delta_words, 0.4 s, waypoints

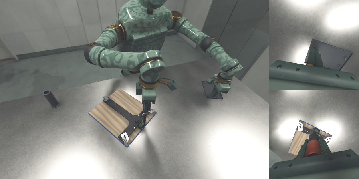R 51 464 345, -1 100 -1, 0 -1 -100, 35. L 479 628 538, 0 100 0, 2 0 100, 2. Base. Camera 643, 0 73 68, 100 0 0

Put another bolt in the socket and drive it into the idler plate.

R down 3 tipaway 0 close 10 L left 3 up 16 away 2 ccw 1 tipleft 1 close 1 B500500500
